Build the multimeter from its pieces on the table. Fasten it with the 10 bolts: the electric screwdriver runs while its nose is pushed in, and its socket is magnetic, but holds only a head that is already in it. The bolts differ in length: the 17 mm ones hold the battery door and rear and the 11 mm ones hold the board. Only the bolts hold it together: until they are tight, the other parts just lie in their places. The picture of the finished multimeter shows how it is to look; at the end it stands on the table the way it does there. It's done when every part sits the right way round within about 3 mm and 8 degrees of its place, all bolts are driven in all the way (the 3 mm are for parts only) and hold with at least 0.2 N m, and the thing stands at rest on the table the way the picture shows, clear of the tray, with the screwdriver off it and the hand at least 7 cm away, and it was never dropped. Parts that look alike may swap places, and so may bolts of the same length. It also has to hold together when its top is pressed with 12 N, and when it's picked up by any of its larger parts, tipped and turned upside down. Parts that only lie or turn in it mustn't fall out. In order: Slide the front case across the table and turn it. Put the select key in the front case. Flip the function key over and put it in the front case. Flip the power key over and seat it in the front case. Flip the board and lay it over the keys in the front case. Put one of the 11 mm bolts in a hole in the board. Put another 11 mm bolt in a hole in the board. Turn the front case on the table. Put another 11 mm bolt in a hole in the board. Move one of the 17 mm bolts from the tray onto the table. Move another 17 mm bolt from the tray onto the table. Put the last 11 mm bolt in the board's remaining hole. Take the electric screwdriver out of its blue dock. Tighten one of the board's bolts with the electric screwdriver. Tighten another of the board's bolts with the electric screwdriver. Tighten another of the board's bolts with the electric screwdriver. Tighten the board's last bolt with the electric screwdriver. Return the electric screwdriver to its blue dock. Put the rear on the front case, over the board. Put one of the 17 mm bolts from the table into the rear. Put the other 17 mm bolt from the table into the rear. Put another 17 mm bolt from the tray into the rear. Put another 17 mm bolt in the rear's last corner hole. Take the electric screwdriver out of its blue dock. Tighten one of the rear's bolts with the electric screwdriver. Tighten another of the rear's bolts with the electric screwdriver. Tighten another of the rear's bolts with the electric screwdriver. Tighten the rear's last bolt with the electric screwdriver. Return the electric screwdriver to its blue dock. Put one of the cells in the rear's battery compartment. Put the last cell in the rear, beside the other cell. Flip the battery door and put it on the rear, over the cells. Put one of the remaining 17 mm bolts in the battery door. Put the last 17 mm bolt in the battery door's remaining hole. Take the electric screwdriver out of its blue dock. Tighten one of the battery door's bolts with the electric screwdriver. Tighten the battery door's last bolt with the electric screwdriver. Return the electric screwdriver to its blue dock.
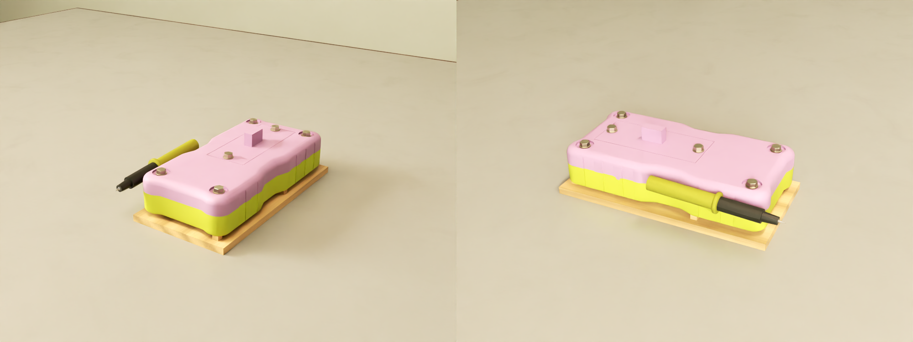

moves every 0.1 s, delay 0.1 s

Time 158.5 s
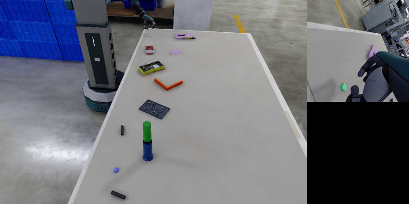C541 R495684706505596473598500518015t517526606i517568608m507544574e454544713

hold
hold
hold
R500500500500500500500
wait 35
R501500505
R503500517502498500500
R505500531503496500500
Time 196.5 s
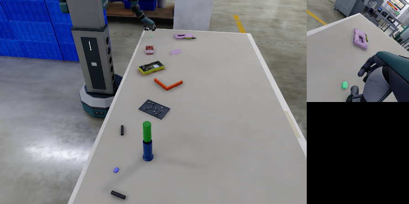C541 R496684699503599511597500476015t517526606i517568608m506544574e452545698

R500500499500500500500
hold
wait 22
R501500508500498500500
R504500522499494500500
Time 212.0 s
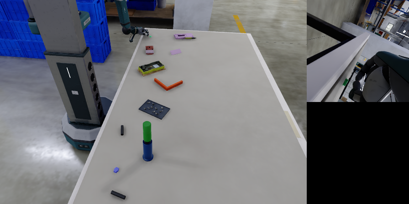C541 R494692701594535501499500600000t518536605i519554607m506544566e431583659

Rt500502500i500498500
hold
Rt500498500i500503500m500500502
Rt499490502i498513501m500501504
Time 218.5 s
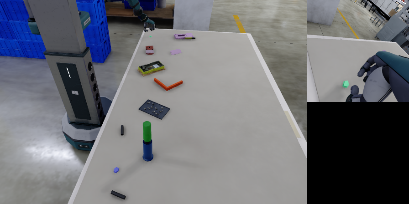C541 R494684697495599511591500541015t517526606i517568608m506544574e431559649

R498487490500501500500
R497483478500503500500
R495488463500505500500
R493496451499506500500
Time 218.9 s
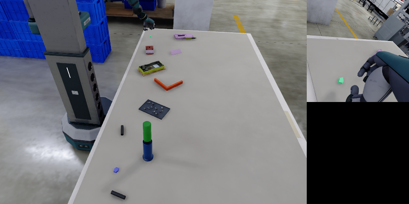C541 R494680693496599511592500539015t517526606i517568608m506544574e431554647

R492500446499507500500
R492501446499507500500
R492500446499508500500
R493500445499508500500
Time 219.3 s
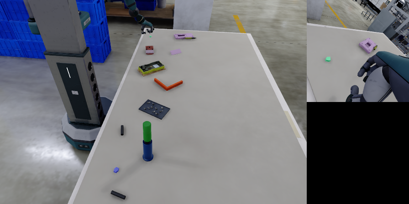C541 R490679672497599511595499530015t517526606i517568608m506544574e432547638

R494500445499509500500
R493500445499509501500
R493500446499510501500
R493500445499510500500
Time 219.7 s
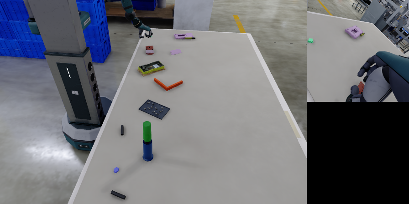C541 R486679648499599510599500516015t517526606i517568608m506544574e433543627

R493500444499510500500
R493500443498511500500
R493501444499511500500
R493501444499511500500
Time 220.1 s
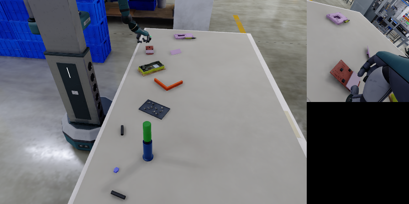C541 R484679628500600509600500503015t517526606i517568608m506544574e435541615

R493500444499512501500
R493500445499512501500
R493500445499512500500
R493500444498512500500
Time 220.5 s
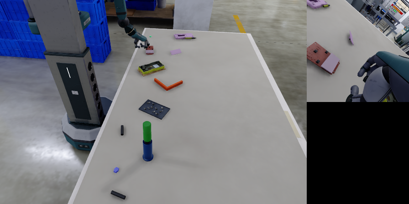C541 R480679603501600508599500484015t517526606i517568608m506544574e435540603

R493500444499512500500
R492500444499512500500
R492500444499512500500
R492500445499512501500
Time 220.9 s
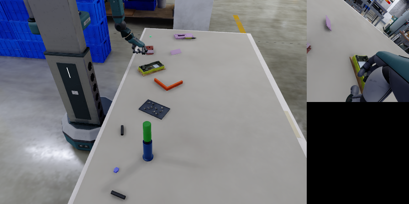C541 R477679584502600507595500469015t517526606i517568608m506544574e433540589

R492500447499511501500
R494500457499509500500
R496500476
R498500491
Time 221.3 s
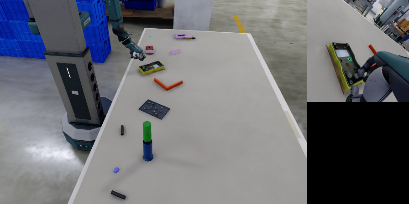C541 R474679563503600505588500453015t517526606i517568608m506544574e429540578

hold
R499500499500500500500
R500500499
B503500500
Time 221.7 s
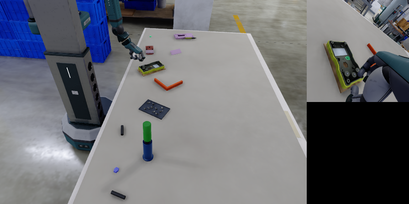C541 R474679562503600505588500453015t517526606i517568608m506544574e429540577

B510500500
B519500500
B528500500
B535500500
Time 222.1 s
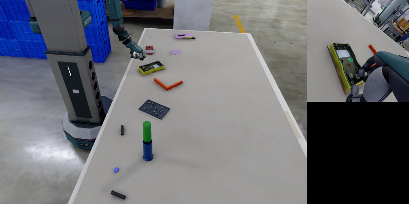C541 R475679565503600505588500453015t517526606i517568608m506544574e430540580

B542500500
B549500500
B555500500
B560500500
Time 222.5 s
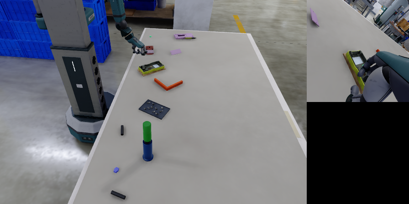C541 R478679585503600505588500453015t517526606i517568608m506544574e432540597

B565500500
B569500500
B572500500
B574500500
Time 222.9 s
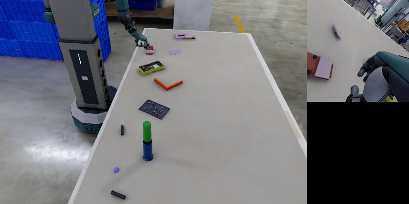C541 R482679612503600505588500453015t517526606i517568608m506544574e436540623

B575500500
B575500500
B573500500
B572500500
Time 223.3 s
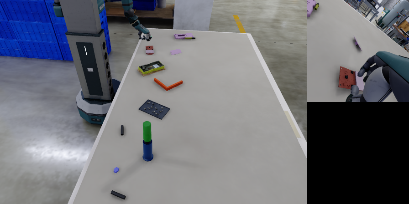C541 R486679643503600505588500453015t517526606i517568608m506544574e440540654

B569500500
B566500499
B560500499
B555500500
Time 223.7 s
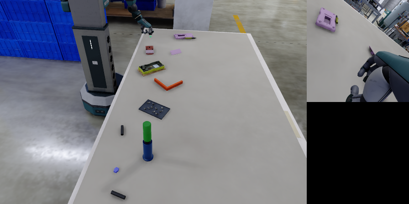C541 R490679671503600505588500453015t517526606i517568608m506544574e445540683

B549500500
B542500500
B535500500
B527500500
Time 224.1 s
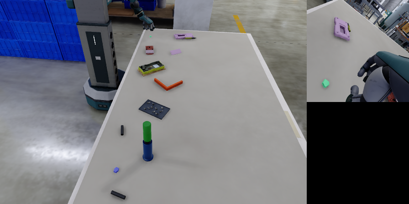C541 R493679690503600505588500453015t517526606i517568608m506544574e448540703

B519500500
B511500500
hold
hold
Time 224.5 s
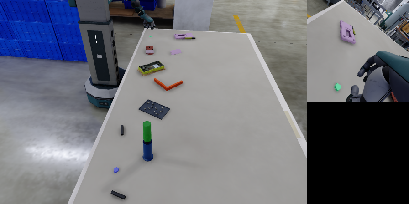C541 R494679697503600505588500453015t517526606i517568608m506544574e449540712

hold
hold
hold
hold
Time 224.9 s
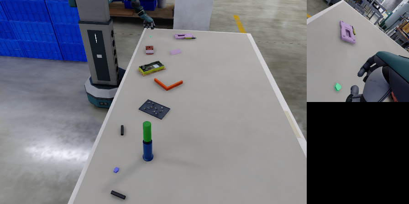C541 R494679697503600505588500453015t517526606i517568608m506544574e449540712

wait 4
R500501500
R500509499
R499519499
R499518499
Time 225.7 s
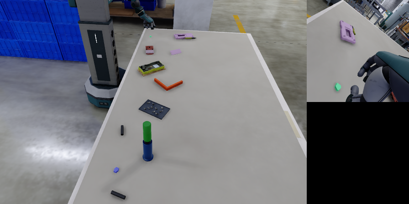C541 R494680697503600505588500453015t517526606i517568608m506544574e450541711

hold
hold
R499500500500500500500
R500500500
